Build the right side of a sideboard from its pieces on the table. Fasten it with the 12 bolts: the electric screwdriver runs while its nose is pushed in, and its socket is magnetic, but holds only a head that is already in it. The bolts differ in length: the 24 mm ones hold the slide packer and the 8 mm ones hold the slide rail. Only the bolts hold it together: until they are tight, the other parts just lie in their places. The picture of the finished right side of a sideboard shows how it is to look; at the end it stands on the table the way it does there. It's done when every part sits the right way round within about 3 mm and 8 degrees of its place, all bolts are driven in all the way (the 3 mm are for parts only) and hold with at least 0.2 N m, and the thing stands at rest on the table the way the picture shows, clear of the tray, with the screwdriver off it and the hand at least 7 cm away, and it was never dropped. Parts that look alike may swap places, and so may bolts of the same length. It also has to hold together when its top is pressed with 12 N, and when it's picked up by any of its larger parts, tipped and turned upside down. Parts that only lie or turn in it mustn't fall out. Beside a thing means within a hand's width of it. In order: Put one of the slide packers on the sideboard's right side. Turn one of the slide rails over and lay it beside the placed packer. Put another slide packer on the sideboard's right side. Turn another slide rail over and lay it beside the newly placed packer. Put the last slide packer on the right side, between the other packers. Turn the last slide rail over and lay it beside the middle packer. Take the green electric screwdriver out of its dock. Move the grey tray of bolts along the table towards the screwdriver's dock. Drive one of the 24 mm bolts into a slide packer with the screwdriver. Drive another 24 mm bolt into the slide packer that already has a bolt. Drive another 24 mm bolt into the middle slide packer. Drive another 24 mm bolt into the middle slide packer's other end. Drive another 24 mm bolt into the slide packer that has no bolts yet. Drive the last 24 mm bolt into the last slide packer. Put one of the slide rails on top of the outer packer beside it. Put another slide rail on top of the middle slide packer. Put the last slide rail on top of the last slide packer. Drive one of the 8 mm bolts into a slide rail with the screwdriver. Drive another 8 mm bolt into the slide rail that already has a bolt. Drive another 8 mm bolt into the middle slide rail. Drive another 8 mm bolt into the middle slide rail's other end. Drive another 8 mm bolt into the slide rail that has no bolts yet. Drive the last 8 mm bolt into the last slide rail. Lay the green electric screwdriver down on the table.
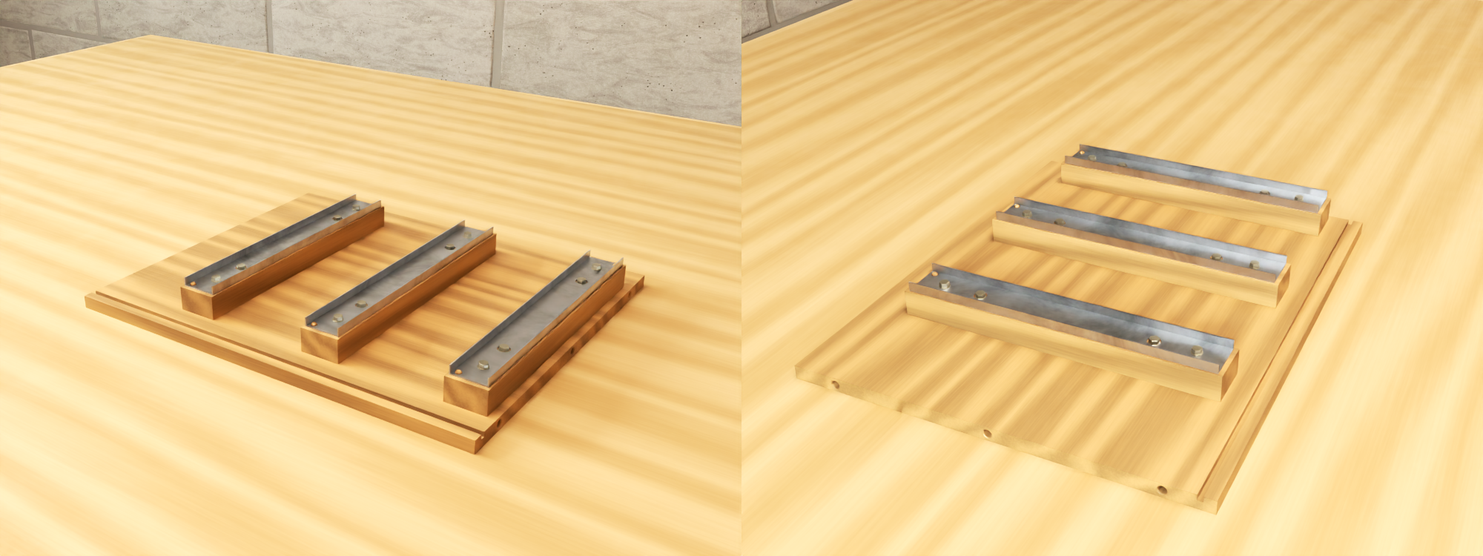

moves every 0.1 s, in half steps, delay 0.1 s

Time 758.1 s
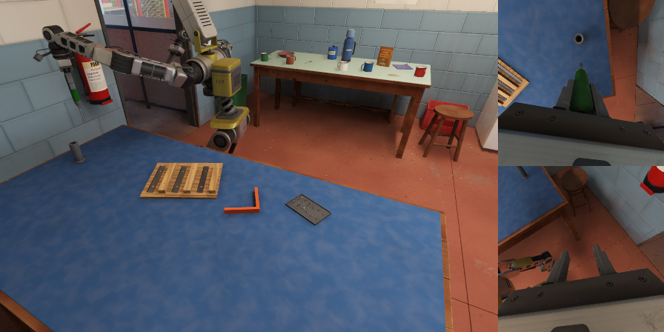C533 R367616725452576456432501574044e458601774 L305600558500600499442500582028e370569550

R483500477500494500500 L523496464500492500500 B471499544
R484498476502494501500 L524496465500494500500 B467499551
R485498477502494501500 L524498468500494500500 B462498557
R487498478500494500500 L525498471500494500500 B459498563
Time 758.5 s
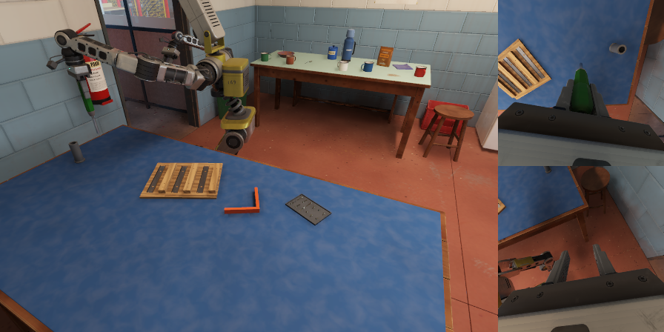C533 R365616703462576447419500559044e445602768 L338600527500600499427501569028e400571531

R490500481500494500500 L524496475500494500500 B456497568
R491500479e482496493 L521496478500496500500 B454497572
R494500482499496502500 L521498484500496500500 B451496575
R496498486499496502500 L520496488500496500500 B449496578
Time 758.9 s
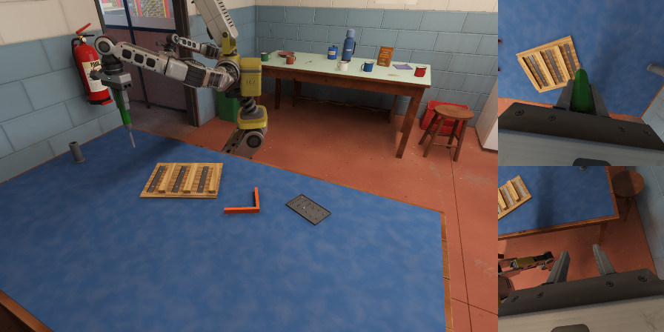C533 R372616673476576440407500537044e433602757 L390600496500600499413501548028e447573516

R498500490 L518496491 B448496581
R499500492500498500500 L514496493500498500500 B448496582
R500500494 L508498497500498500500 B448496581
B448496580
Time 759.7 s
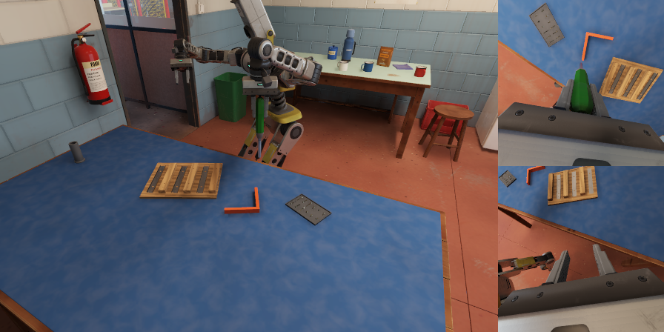C533 R413616625509576436401500486044e425602727 L515599479501600499400501499028e555575524

R495500515500504500500 L480496504500504500500 B458497566
R493500518500504500500 L476496503498504499500 B461498560
R492502519500504500500 L472498502498504499500 B465498554
R492500522500506500500 L467498501500506500500 B470499547
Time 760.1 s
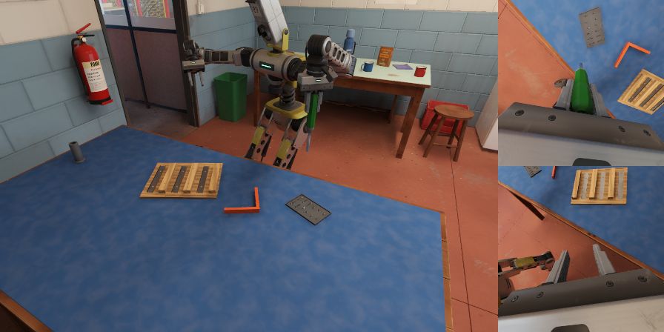C533 R433616616520576438405500470044e427602718 L559599490501600499402501482028e593574542

R489500525500506500500 L464498499500506500500e479484497 B474499541
R488502524500506500500 L461498496500506500500 B479499533
R488500524498506499500 L461496496500506500500 B484500525
R485500527498506499500 L459498496500506500500 B489500517
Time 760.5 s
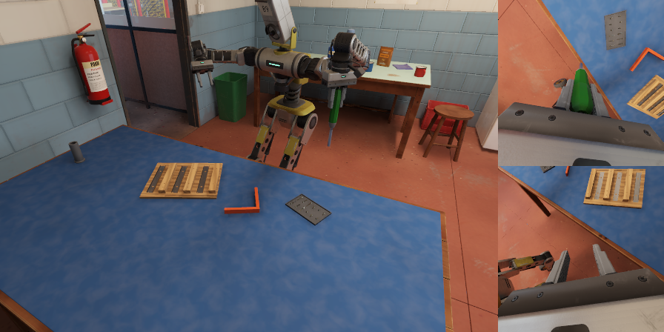C533 R444616616524576440407500463044e431601716 L579599500501600499403500475028e612571557

R485502527500506500500 L457500495500508500500 B494500509
R488502526500506500500 L459498496500506500500 B500500505
R490500518500504500500 L470498498500504500500 B506500509
R498500499 L497498497 B513500519
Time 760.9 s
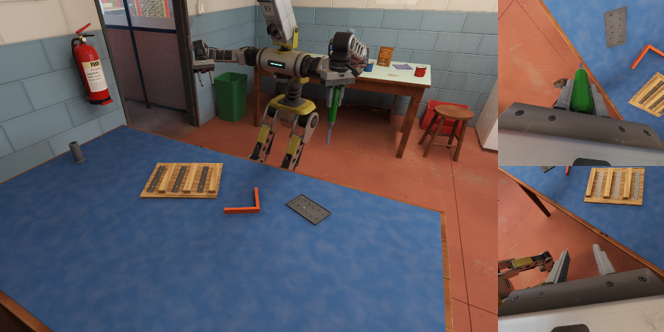C533 R444616620523576439406500465044e433600721 L576599501501600499403501477028e611569559

R508500481501496498500 L527500502500496500500 B520501530
R513500472501492498500 L544500506500492500500 B526501540
R516502469502492501500 L548500509500492500500 B531501549
R516500472500492500500 L545498512500492500500 B536502556
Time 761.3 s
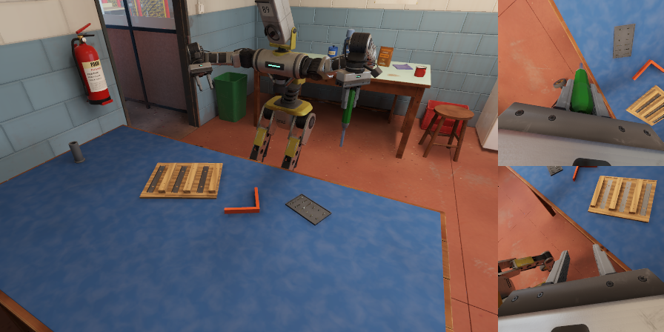C533 R446616598532576443412501452044e423601701 L593600497501600499407500464028e619570559

R516500475500492500500 L541498514500492500500 B541503563
R515500479500494500500 L535500514503492500500 B545503569
R514500483500494500500 L528498516502494501500 B548503573
R512500486 L522498514500496500500 B550503576
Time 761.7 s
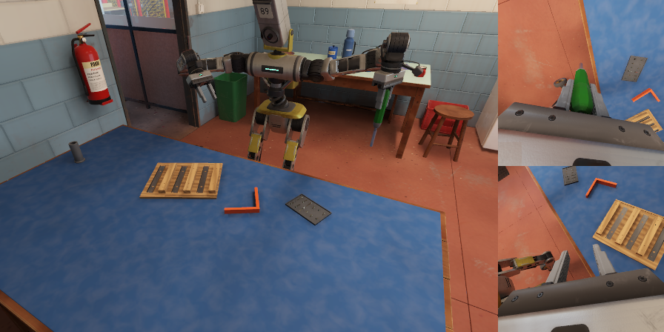C533 R456616558545576453427501432044e410602654 L623600498501600500419501441028e634573563

R512500489500496500500 L518498513 B551504578
R508500494 L512498510500498500500 B552504579
R505500497 L508498506500498500500 B551504578
L502498501 B550503576
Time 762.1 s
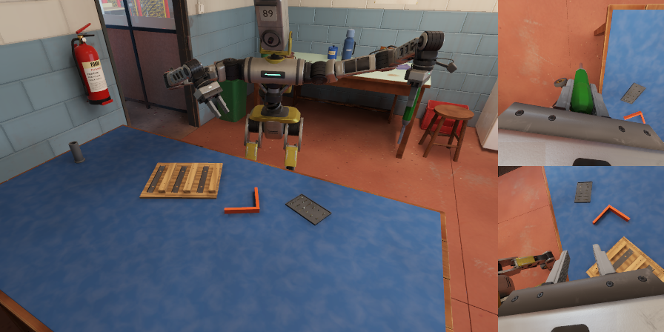C533 R475616518556576467448501415044e407602598 L653600504501600500437500422028e647575569

R497498503 L495498496 B547503573
R490498505499502502500 L491498489500502500500 B544503568
R486500507499504502500 L489496485500504500500 B540503561
R482500509498506499500 L487496478500504500500 B535502554
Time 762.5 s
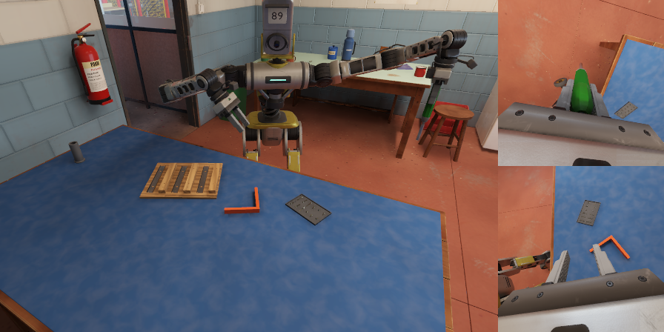C533 R497616488561576479466500406044e414602550 L674600511501600500454500411028e655574574

R478500507498506499500 L482498472500506500500 B530501546
R474498509500506500500 L478496468498508499500 B524501537
R469500508500508500500 L479496463498508499500 B518500527
R468500510500508500500 L478498461500508500500 B511500518
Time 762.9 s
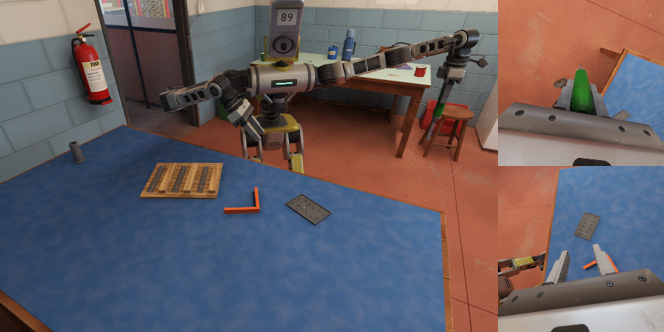C533 R510616472563576483474500403044e422601522 L684600510501600500462500408028e658572573

R465498510500508500500 L474496457500508500500e483482464
R465498510500508500500 L475496458500508500500
R469500508500508500500 L479496469501506498500
R483500504 L486498480498504499500
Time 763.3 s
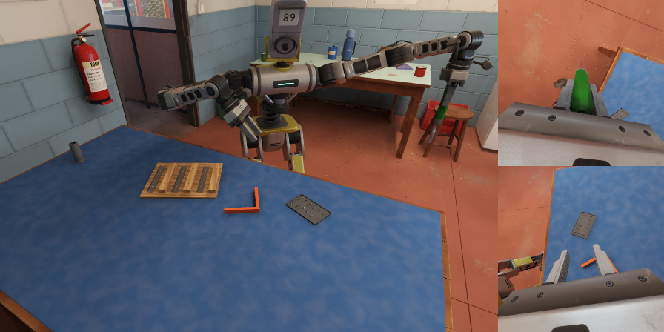C533 R505616472562576481470500405044e419600525 L680599503500600501458501409028e656569567

R494500500 L495498490
R499500502 L500498497
hold
hold
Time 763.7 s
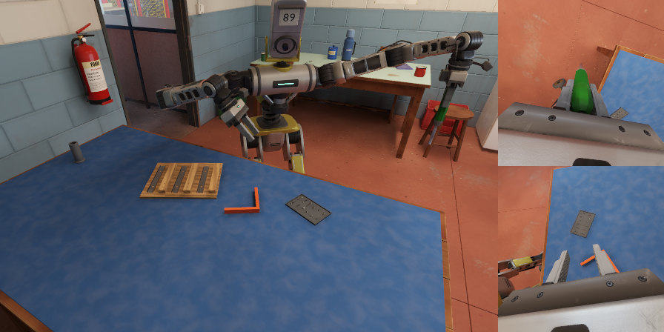C533 R503616473562576480469500405044e418600527 L679600501501600500457500410028e655569565

R499500502
hold
R500500500
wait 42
R504506498502502501504
R516520493503506505500
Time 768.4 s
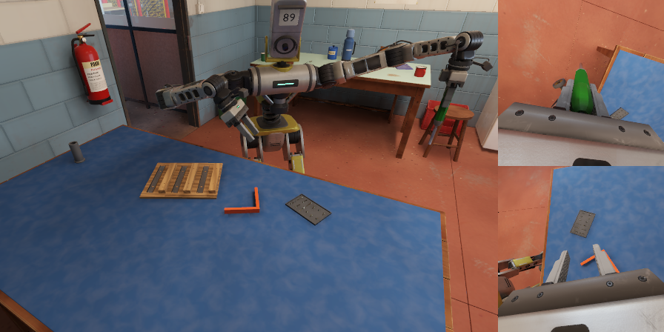C533 R503616473562576480469500405045e418600527 L679600501501600500457500410028e655569565

R532538488508510512509
R550558482511516518500
R559572477514520520510
R562574477514520520500
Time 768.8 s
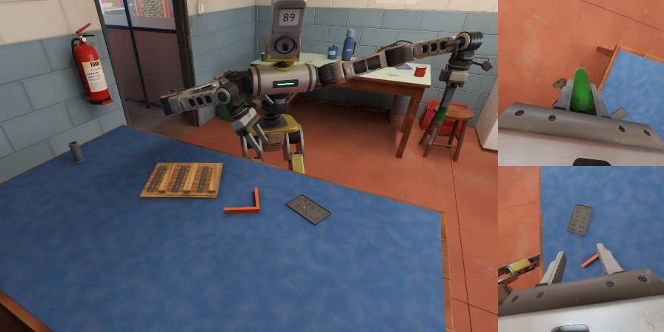C533 R512627470552583481460503408067e424602518 L679599501501600500457500410028e655569565

R564574478513520522509
R564572478515520523500
R565572476515520523510
R564572478513520522500
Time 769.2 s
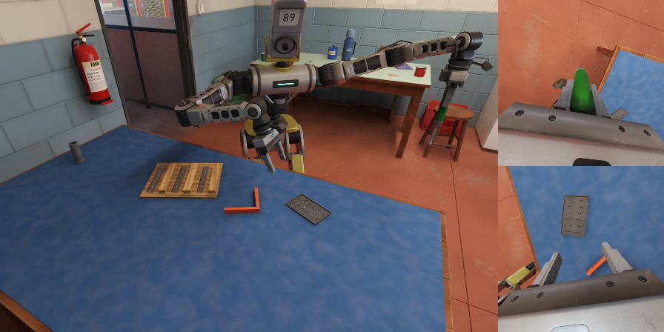C533 R526643464534593485446506416086e441607504 L679599501501600500457500410028e655569565

R564572478513520522509
R564570478513520522500
R564570478513522522510
R564572478514522520500
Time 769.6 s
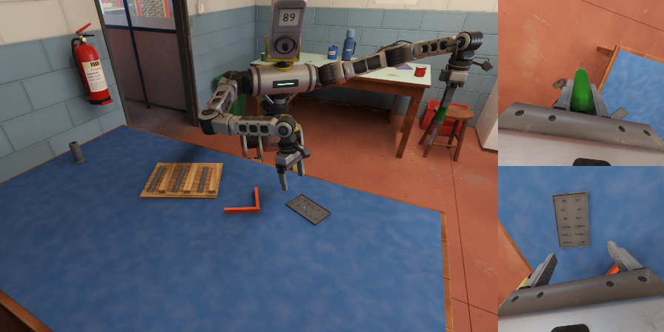C533 R540659460516598491433504426105e463610494 L679600501501600500457500410028e655569565

R558566481514518520504
R546552486511514515500
R529532491505510510500
R512514495502504504500
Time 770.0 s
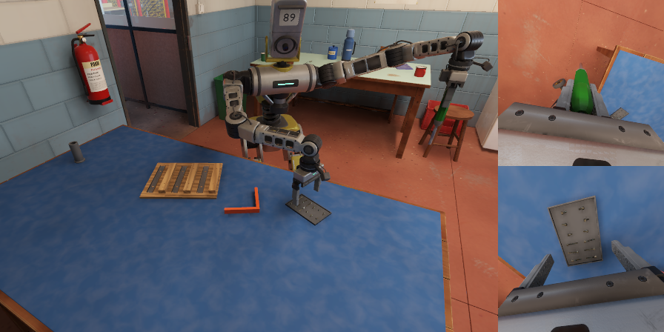C533 R552672456501600500423501436110e488613493 L679600501501600500457500410028e655569565

hold
hold
R500500500
hold
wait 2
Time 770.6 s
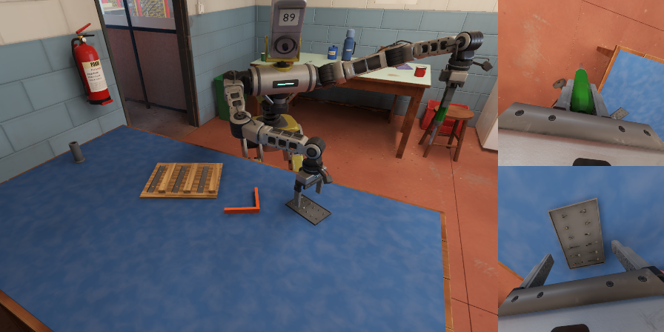C533 R553673456501600500423500436110e491614494 L679600501501600500457500410028e655569565

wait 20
R501510498
R504526495
R504536495500498500500
R503540497
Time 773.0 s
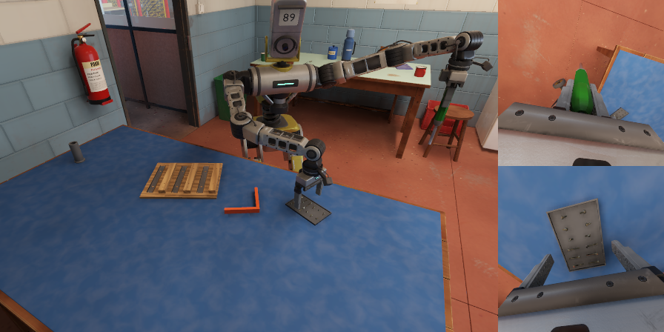C533 R553675455501600500423501436110e492615494 L679599501501600500457500410028e655569565

R501538498
R501532498500500500500
R500518500
hold
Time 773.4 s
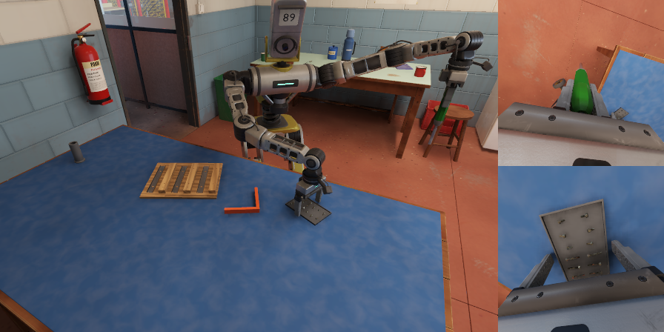C533 R554684455500600500423501436110e495618495 L679600501501600500457500410028e655569565

hold
R498500499500500500494
hold
R500500500
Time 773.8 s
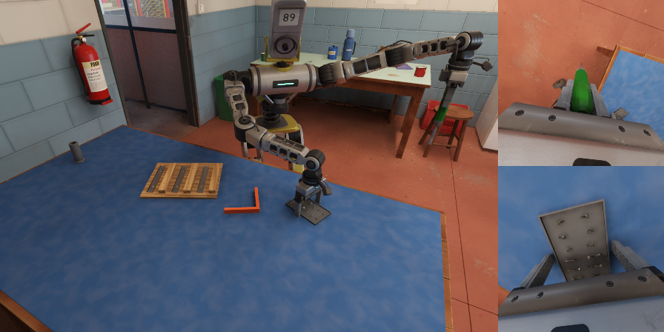C533 R554684455500600500423500436103e495619495 L679600501501600500457500410028e655569565

R500500500500500500460
R500500500500500500460
R500500500500500500490
R500500500500500500490
R500500500500500500490
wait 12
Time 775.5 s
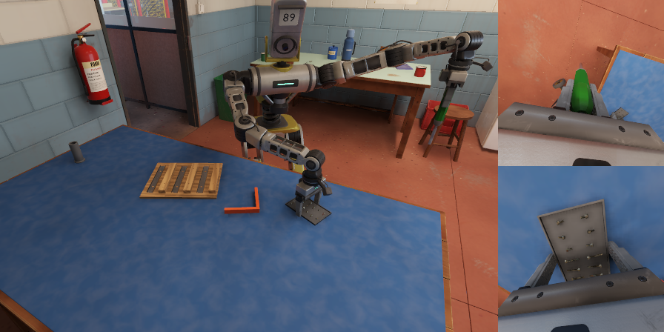C533 R554684455500600500423500436096e495619495 L679600501501600500457500410028e655569565

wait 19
R500498500
R500488500
R500474500
R500448500
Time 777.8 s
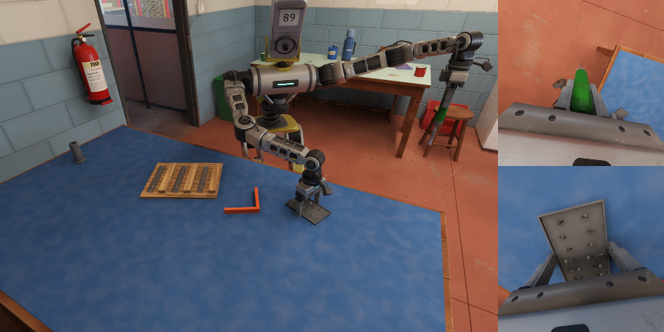C533 R553684455500600501423500436096e495619495 L679600501501600500457500410028e655569565

R496426502
R470424511
R443434520
R423448526
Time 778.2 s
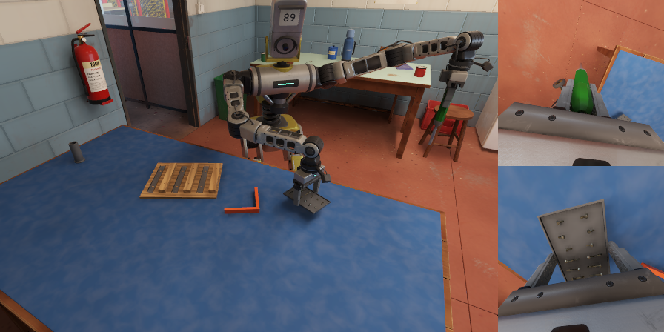C533 R549670456500600500423500436096e489613493 L679600501501600500457500410028e655569565

R414456530
R412460533
R412460535
R412460535
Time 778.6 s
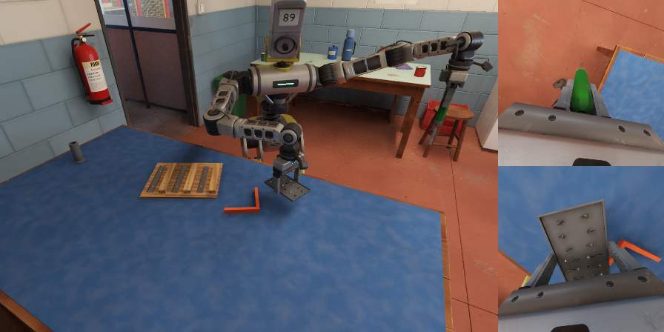C533 R528661463500600500424500436096e463610494 L679600501501600500457500410028e655569565

R412460533
R413462531
R416462531
R426466529
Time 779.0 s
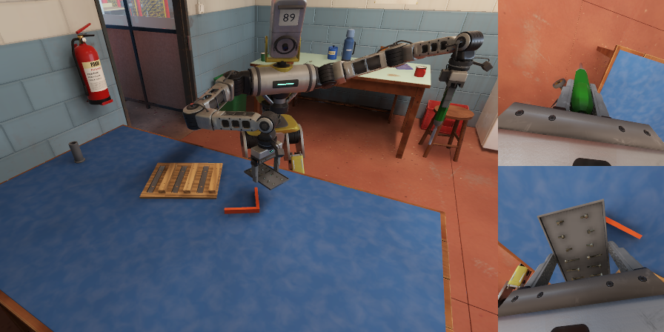C533 R512654470500600500423500436096e449607499 L679600501501600500457500410028e655569565

R438470523
R454478516
R470484511
R486490507
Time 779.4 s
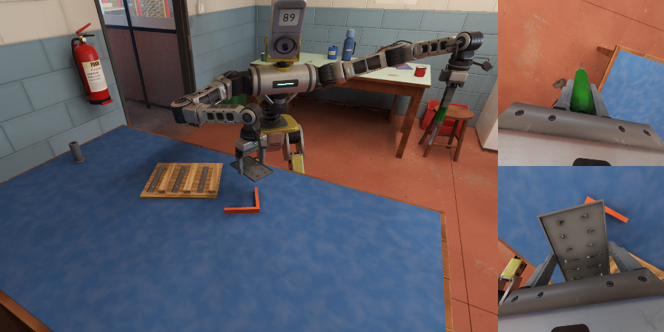C533 R499650474500600500424500436096e437605506 L679600501501600500457500410028e655569565

hold
hold
R500494500
hold
R496494502 L497498497 B496500494
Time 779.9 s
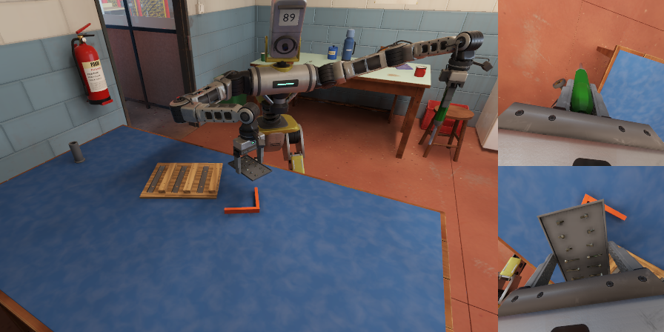C533 R498649474500600500424500436096e435605507 L679600501501600500457500410028e655569565

R488494505500504500500 L489498485500504500500 B488500482
R471494512500508500500 L475496468500508500500 B479501468
R458492519498510499500 L462494455498510499500 B472501456
R455494519498510499500 L459496452498510499500 B465501446
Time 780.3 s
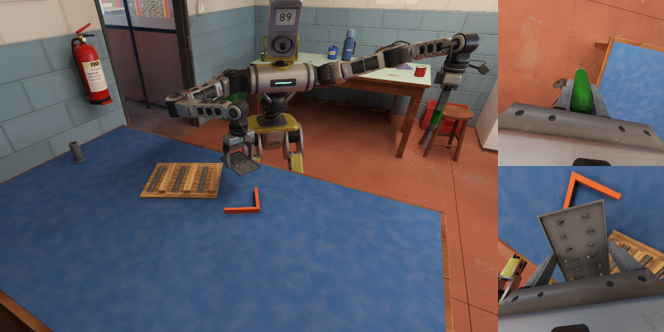C533 R486649485500600500417500444096e428604519 L668600492501600500448500415028e651568560

R460494519500510500500 L460496458500510500500 B459502438
R468492520500508500500 L462496468500508500500 B455503431
R476492519500506500500 L468498476498506499500 B453503427
R483494514500504500500 L477498483498506499500 B453503426
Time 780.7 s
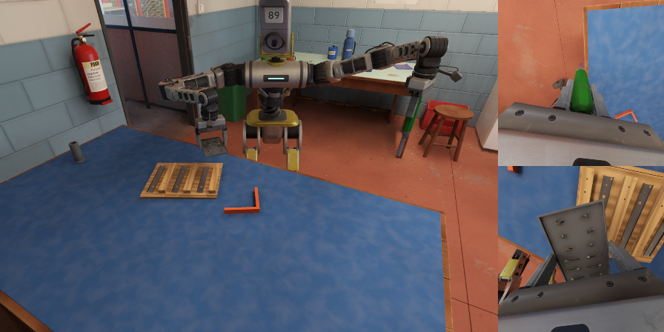C533 R456649520501600500405501468096e409603566 L634600478501600500427501431028e634567548

R492494509 L488496492 B454504428
R502494501 L502498501 B456503432
R509492492 L515500507499498502500 B460502439
R513494485500496500500 L525498511499494502500 B466502448
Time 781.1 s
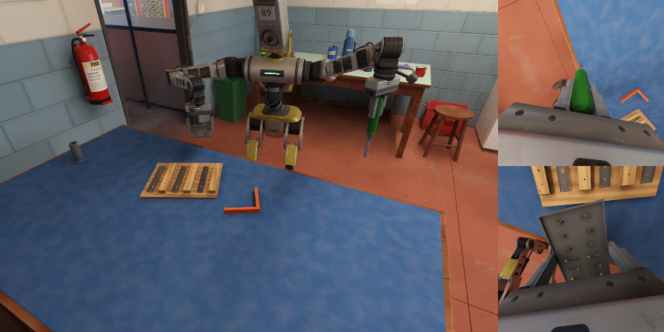C533 R440649559501600500400501490096e404603617 L604600478501600499413501450028e617567546

R519494477500494500500e506496471 L538498514500492500500 B473502458
R525494471502492501500 L550500516502492501500 B481501470
R525494464500490500500 L557500520502492501500 B490500484
R527496462500490500500 L560500522500490500500 B500500493
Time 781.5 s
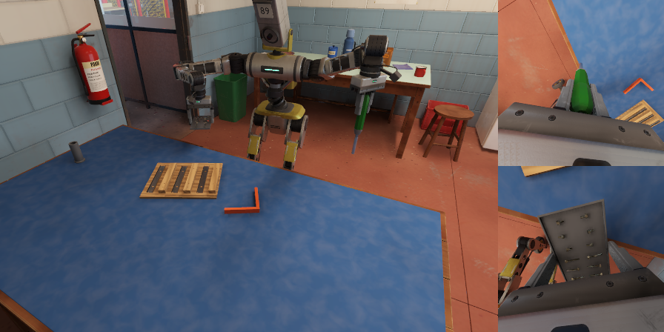C533 R440649576501600500400501497096e409603640 L598599484500600499410500456028e616567550

R520494470500492500500 L548500517500492500500 B512500490
R506494490 L516498503 B524499479
R488496511500504500500 L475498489501504498500 B537498466
R481498526500508500500 L450496484501508498500 B547498456
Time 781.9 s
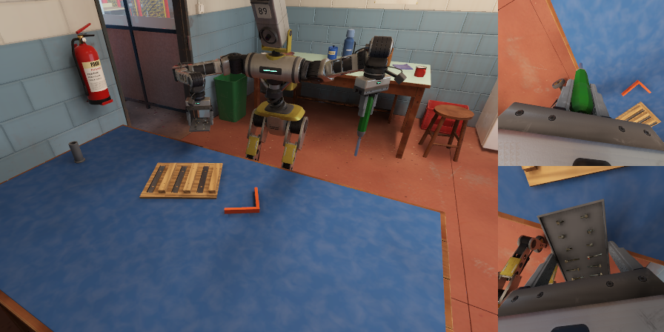C533 R437649570500600500400500497096e408604634 L595600477500600499410500456028e618568546

R481496528500508500500 L449498483500508500500 B555498449
R488494526500508500500 L459500486500508500500 B560497445
R493494520500506500500 L470498492498506499500 B562496443
R495496512 L480496496 B560496444
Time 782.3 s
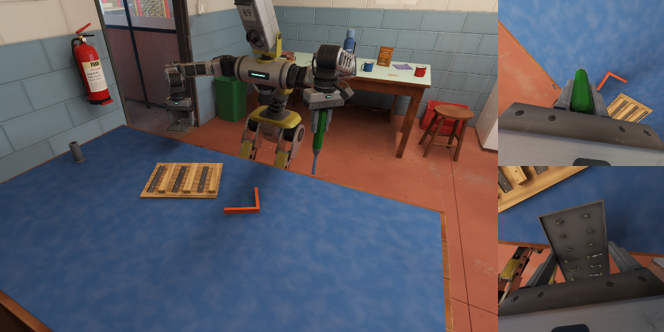C533 R412649571500600500402500519096e397603640 L546600446500600500403500477028e583567512

L494496500 B556497447
R503492497 L512498502 B549498454
R506492487500498500500 L526496504500496500500 B540499463
R508492478500494500500 L541496504502494501500 B529499473
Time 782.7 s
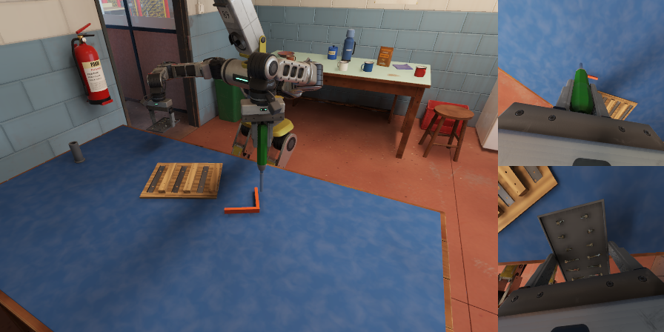C533 R391649570501600500406501534096e387603642 L504600426501600499400501492028e548567484

R509492471499492502500 L551496504500492503500 B516500485
R510492467499490502500 L557496504499490502500
R513492466499490502500 L557496504499490502500
R509492474500494500500 L543496502500494500500
